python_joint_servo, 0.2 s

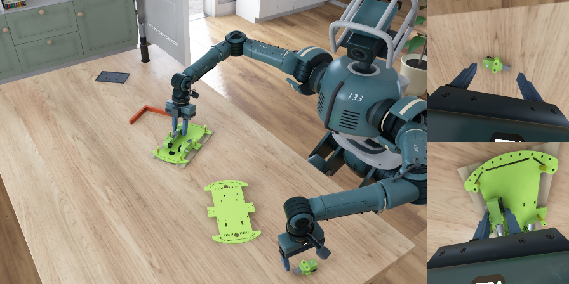R joints 106 68 -118 85 -80 69 163, 499 -435 33, 14 9 -99, -52 86 0, 32. L joints 102 40 -112 70 -74 92 102, 527 307 65, -20 5 -98, 95 -24 -21, 88. Torso joints 256. Base. Camera 1114 763 1017, -43 -66 -61, -84 54 0
right.servo_j([1.854, 1.188, -2.059, 1.487, -1.394, 1.197, 2.843])
right.gripper.move(0.032)
left.servo_j([1.776, 0.697, -1.946, 1.214, -1.286, 1.606, 1.785])
left.gripper.move(0.088)
torso.move(0.256)
base.move(0.000, 0.000, 0.000)

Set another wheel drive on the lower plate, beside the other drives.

right.servo_j([1.849, 1.186, -2.059, 1.481, -1.393, 1.193, 2.838])
right.gripper.move(0.000)
left.servo_j([1.775, 0.696, -1.946, 1.212, -1.286, 1.606, 1.785])
